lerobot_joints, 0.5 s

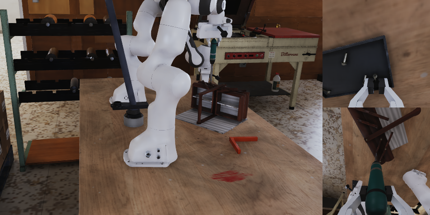R joints 27 14 28 95 -7 73 -44, 451 132 379, 0 0 -100, -98 -18 0, 31. L joints -48 37 25 125 -35 25 -191, 566 543 16, 0 0 -100, -26 -96 0, 8. Camera -231 -1581 674, 22 91 -34, 98 -22 3
{"right_j1.pos": 26.6, "right_j2.pos": 14.2, "right_j3.pos": 28.0, "right_j4.pos": 94.9, "right_j5.pos": -6.8, "right_j6.pos": 72.8, "right_j7.pos": -44.4, "right_grip.pos": 38, "left_j1.pos": -48.2, "left_j2.pos": 36.8, "left_j3.pos": 24.5, "left_j4.pos": 125.0, "left_j5.pos": -35.3, "left_j6.pos": 25.1, "left_j7.pos": -190.6, "left_grip.pos": 10}

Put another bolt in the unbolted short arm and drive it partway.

{"right_j1.pos": 28.6, "right_j2.pos": 13.9, "right_j3.pos": 25.5, "right_j4.pos": 95.4, "right_j5.pos": -6.1, "right_j6.pos": 72.2, "right_j7.pos": -19.9, "right_grip.pos": 0, "left_j1.pos": -48.2, "left_j2.pos": 36.8, "left_j3.pos": 24.5, "left_j4.pos": 125.0, "left_j5.pos": -35.3, "left_j6.pos": 25.1, "left_j7.pos": -190.6, "left_grip.pos": 11}
